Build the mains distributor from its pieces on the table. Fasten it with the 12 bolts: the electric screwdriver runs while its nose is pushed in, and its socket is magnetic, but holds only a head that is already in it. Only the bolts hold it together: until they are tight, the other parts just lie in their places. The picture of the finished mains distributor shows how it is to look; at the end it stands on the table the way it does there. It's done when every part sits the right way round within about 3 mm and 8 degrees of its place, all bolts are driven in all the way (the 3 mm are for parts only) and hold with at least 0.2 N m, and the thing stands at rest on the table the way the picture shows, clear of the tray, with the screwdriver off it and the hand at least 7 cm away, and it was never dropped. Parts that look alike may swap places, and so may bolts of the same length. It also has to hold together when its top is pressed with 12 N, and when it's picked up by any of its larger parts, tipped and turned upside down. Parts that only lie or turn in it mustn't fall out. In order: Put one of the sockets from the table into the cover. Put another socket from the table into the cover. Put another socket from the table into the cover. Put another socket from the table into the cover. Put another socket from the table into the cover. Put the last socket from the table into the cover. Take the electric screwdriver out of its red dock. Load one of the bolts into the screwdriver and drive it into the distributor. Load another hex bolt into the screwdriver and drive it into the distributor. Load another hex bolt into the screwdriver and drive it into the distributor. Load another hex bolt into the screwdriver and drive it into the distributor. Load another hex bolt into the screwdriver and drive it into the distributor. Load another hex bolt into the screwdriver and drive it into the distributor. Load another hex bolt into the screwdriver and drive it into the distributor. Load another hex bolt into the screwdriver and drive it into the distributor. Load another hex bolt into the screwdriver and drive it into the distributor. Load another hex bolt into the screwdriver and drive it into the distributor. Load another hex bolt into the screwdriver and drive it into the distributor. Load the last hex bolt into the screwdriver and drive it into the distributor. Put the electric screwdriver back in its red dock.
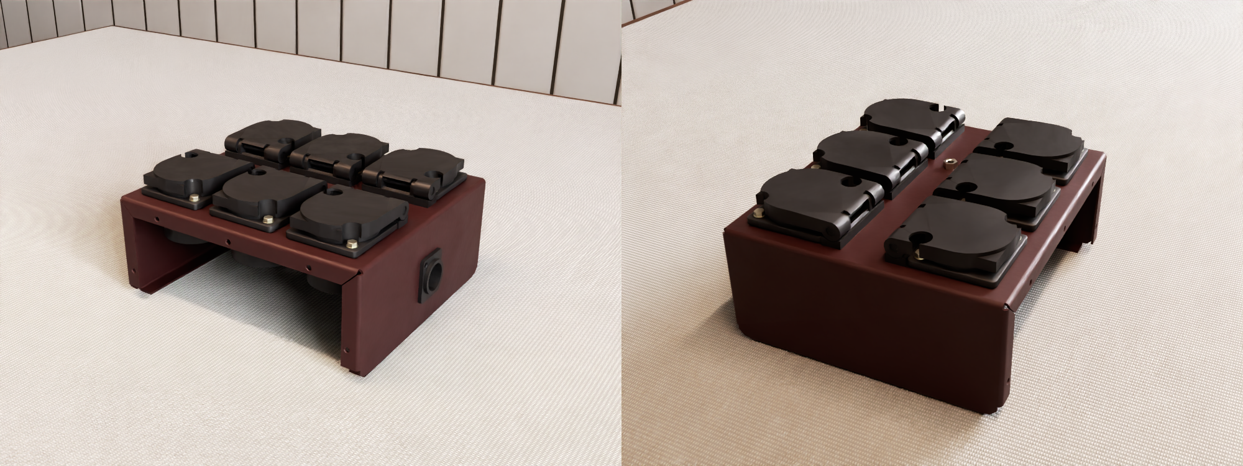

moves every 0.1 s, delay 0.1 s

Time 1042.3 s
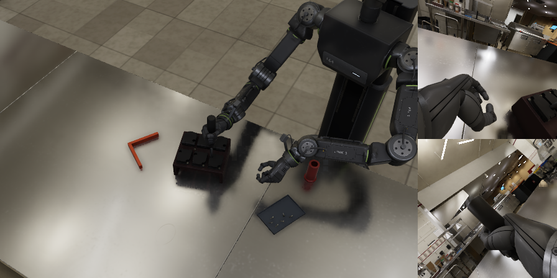C550 R503771481509493401401487492000t530555586i516530560m504528560r493525556l482525553e556792590 L543803473427559535528480594002t515472590i515449592m506464562r492466555l482467550e656768470

hold
R500503501
hold
hold
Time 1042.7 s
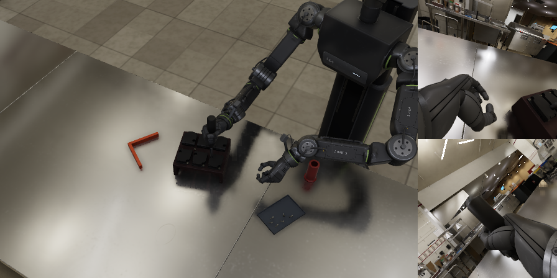C550 R503771481509493401401487492000t530555586i517530560m505528560r493525556l482525553e556792590 L543803473427559535528480594002t515472590i515449592m506464562r492466555l482467550e656768471

hold
hold
R500503500
Rm500509488
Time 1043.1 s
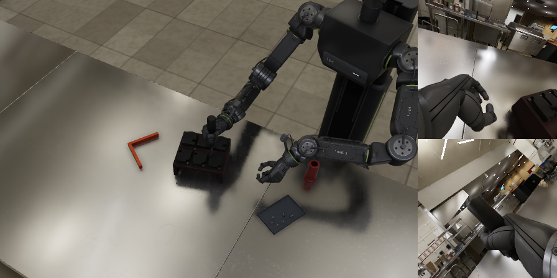C550 R503771481509493401401487492000t530555586i517530560m505528560r493525556l482525553e556792590 L543803473427559535528480594002t515472590i515449592m506464562r492466555l482467550e656768471

hold
hold
R500502501t499506496
R500503501
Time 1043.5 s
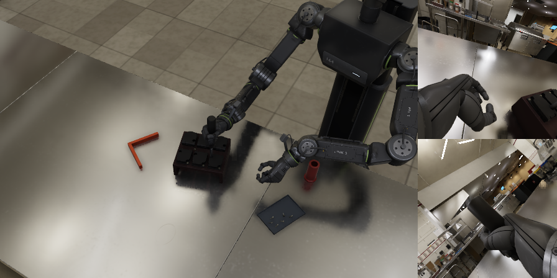C550 R503771481509493401401486492000t530555586i517530560m505528560r493525556l482525553e556792590 L543803473427559535528480594002t515472590i515449592m506464562r492466555l482467550e656768470

hold
hold
R500503501t498505497
hold
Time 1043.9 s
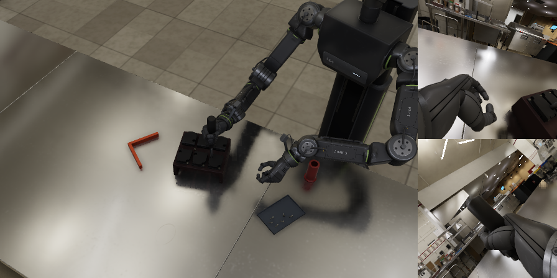C550 R503771481509493401401486492000t531555585i517530560m505528560r493525556l482525553e556792590 L543803473427559535528480594002t515472590i515449592m506464562r492466555l482467550e656768471

Rl499510483
R500503501
hold
hold
